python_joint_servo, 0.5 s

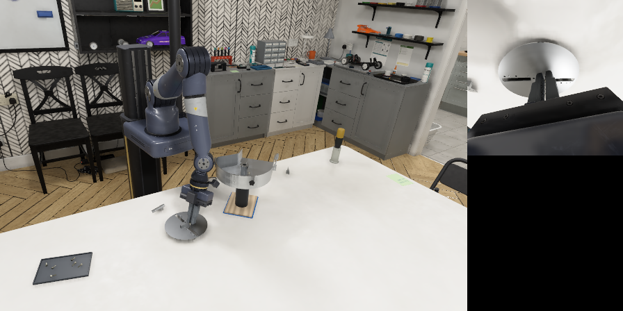R joints 9 64 97 -63 20 120, 473 -134 28, 11 -32 -94, 94 35 -1, 6. Torso joints 585. Base. Camera 1225 -650 776, -65 61 -46, 66 75 5
arm.servo_j([0.162, 1.118, 1.698, -1.097, 0.344, 2.100])
arm.gripper.move(0.006)
torso.move(0.585)
base.move(0.000, 0.000, 0.000)

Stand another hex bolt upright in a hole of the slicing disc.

arm.servo_j([0.159, 1.120, 1.699, -1.114, 0.345, 2.121])
arm.gripper.move(0.020)
